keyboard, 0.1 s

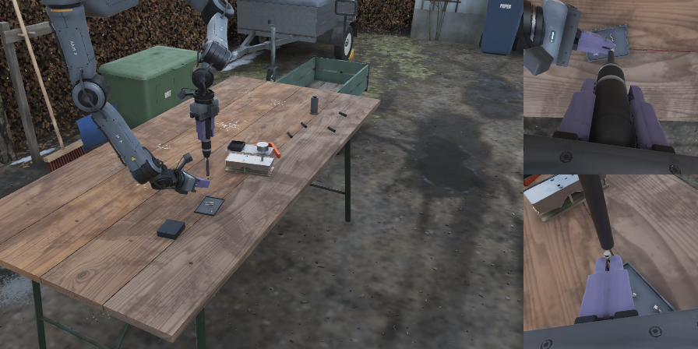R -202 880 1531, 64 46 61, 69 0 -72, 2. L -189 691 1537, 0 100 0, 59 0 81, 33. Base. Camera 975, 0 48 88, 100 0 0

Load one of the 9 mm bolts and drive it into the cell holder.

R> z2 L> x33
